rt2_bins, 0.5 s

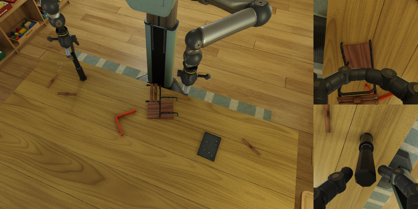R 419 -357 219, 1 1 -100, -89 -45 -1, 36, tips 0 -28 145, 23 88 140, 0 25 146, -23 89 139. L 454 344 265, 0 0 -100, 99 17 0, 0, tips 0 7 128, 23 -81 144, 0 -4 130, -23 -80 144. Base. Camera 1104 439 1143, -50 -19 -85, -36 93 0

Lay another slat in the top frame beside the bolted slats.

0 128 125 169 128 128 128 138 128 119 128 128 136 121 128 138 128 128 132 124 128 128 128 128 128 128 255 128 128 128 128 128 128 128 128 128 128 128 128 128 128 128
